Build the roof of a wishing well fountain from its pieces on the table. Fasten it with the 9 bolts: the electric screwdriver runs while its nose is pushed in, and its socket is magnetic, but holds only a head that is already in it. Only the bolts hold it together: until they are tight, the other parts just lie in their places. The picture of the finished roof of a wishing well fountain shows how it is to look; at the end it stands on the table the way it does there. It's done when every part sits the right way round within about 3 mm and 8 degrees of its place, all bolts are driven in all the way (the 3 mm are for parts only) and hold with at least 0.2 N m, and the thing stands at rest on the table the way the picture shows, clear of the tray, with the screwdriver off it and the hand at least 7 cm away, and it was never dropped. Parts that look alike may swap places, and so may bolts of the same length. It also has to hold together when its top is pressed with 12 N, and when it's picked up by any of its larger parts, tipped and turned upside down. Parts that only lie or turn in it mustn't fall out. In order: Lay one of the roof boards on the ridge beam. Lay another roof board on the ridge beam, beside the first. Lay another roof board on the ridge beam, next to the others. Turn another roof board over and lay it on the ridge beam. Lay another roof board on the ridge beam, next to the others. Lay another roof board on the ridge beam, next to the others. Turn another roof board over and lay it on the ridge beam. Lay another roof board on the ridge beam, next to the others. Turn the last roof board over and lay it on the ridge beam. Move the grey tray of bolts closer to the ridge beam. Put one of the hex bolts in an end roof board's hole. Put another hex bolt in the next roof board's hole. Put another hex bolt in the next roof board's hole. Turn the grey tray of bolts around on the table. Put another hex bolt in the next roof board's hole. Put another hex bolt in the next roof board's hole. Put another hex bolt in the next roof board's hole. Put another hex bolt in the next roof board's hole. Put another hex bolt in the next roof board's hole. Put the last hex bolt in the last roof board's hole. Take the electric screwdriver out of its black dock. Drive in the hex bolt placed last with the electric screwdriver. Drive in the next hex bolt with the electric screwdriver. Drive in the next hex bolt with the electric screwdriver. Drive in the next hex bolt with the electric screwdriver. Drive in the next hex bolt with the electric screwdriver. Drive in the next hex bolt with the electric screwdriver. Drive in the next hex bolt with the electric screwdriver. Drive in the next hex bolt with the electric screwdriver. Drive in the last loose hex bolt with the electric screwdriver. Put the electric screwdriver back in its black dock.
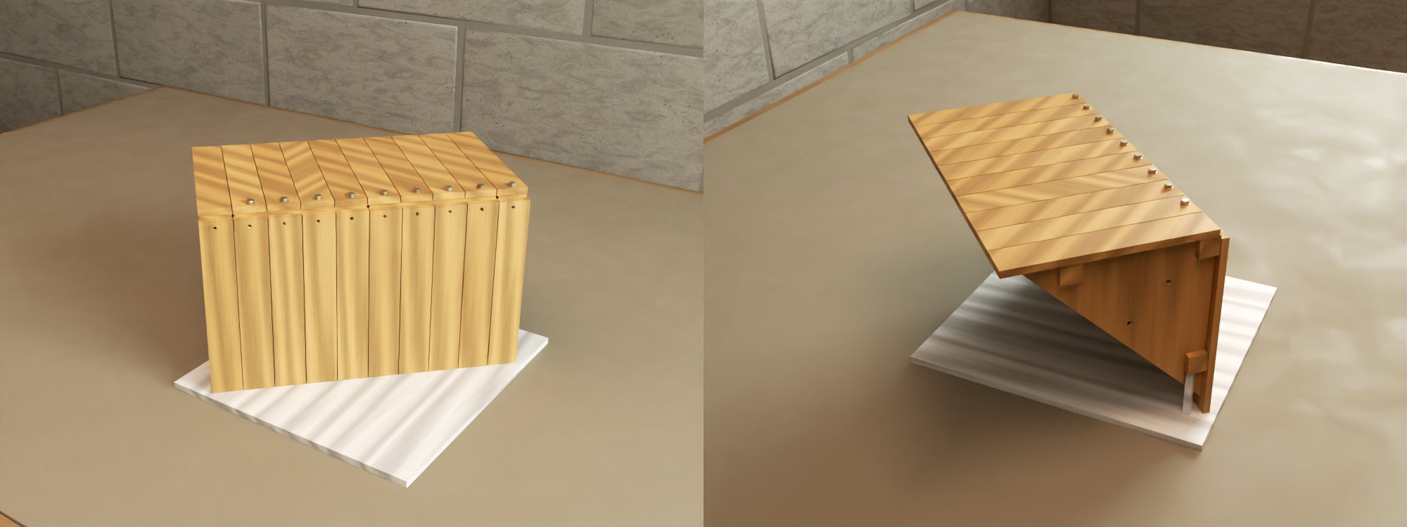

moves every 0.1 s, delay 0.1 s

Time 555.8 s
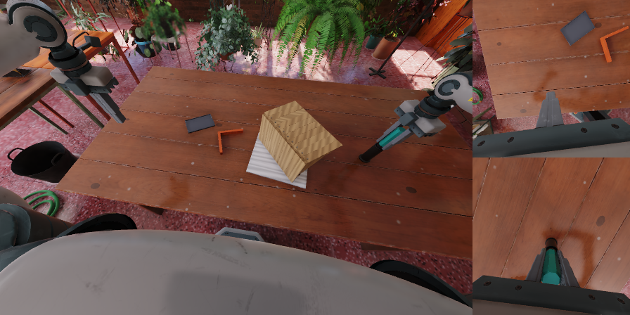C559 R652633345500600500510500401028e659556261 L401599350500600501599500488000e342549290

R500499499
hold
hold
hold
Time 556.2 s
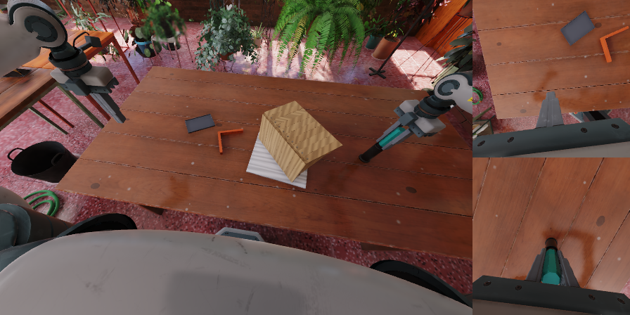C559 R652633345500600500510500401028e659556261 L401599350500600501599500488000e342549290

R501499499
hold
R501499499500500500514
R501499500500500500508
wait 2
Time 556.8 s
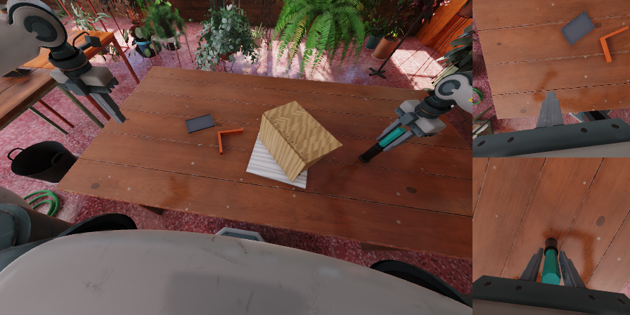C559 R652633345500600500510500401037e659556261 L401599349500600501599500488000e342549290

R500499499500500499512
hold
R500499499500500500509
R499491499
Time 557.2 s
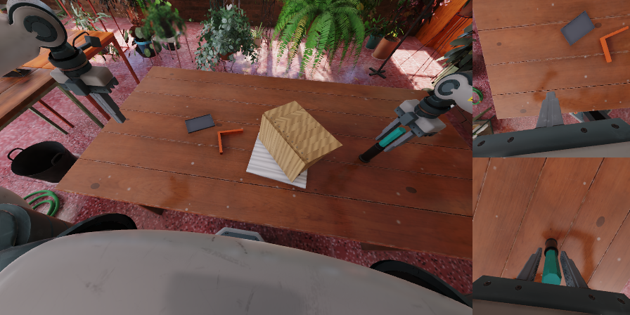C559 R652633345501600500510500401048e659556261 L401599349500600501599500488000e342549290

R499480498
R499465498
R500452499
R499445499
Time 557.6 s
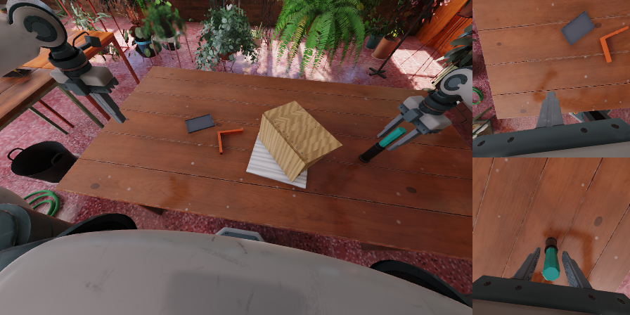C559 R652626345500600500510500401057e659553260 L401599349500600501599500488000e342549290

R499443499
R499449499
R499457499
R500471499
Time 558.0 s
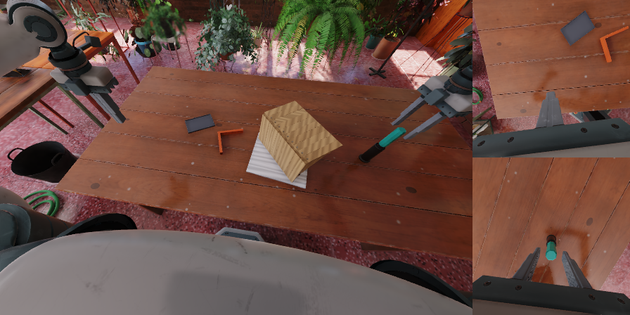C559 R652607345500600500510500401057e659548261 L401599349500600501599500488000e342549290

R500484499
hold
hold
hold
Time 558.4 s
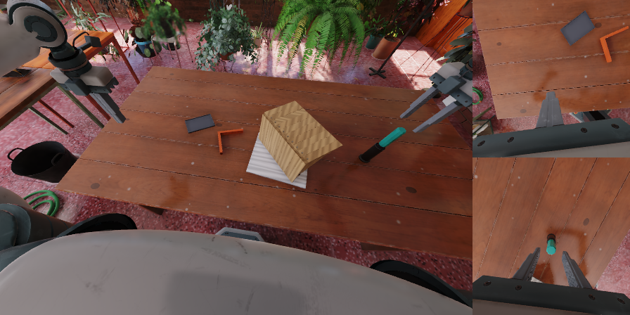C559 R652602345500600500510500401057e659547261 L401599349500600501599500488000e342549290

hold
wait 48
L500499499500500500540
L500499499500500500540
L500499499500500500540
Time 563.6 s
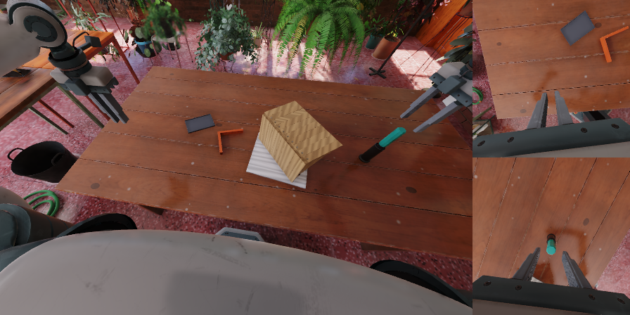C559 R652602345500600500510500401057e659547261 L401599349500600501599500488034e342549290

L500499499500500500520
hold
hold
hold
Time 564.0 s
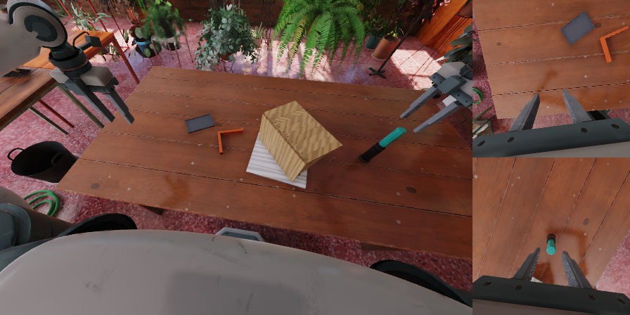C559 R652602345500600500510500401057e659547261 L401599349500600500599500488060e342549290

hold
hold
hold
hold
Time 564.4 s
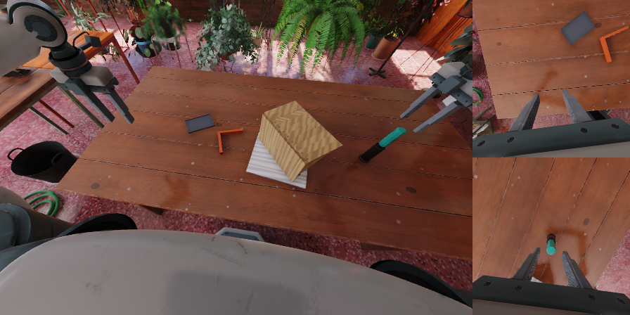C559 R652602345500600500510500401057e659547261 L401599349500600500599500488060e342549290

hold
hold
hold
hold
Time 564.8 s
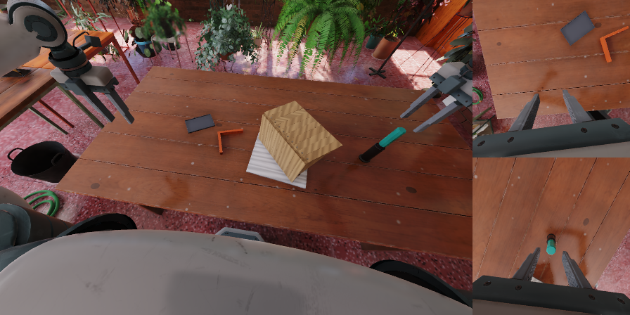C559 R652602345500600500510500401057e659547261 L401599349500600500599500488060e342549290

done
